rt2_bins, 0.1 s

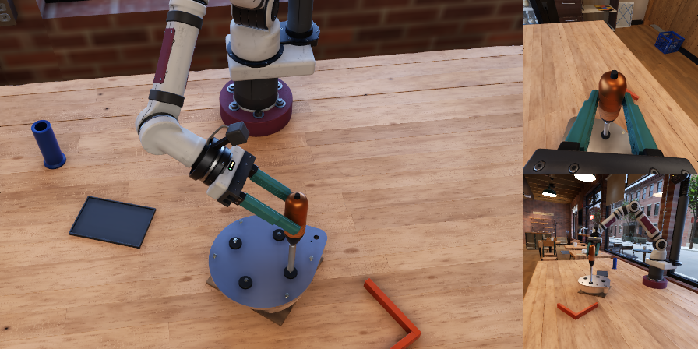R 476 6 233, 37 79 -49, 91 -42 1, 35. Camera 985 -111 954, -64 8 -77, 12 99 0

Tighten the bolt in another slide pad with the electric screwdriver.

0 129 130 131 128 128 128 174
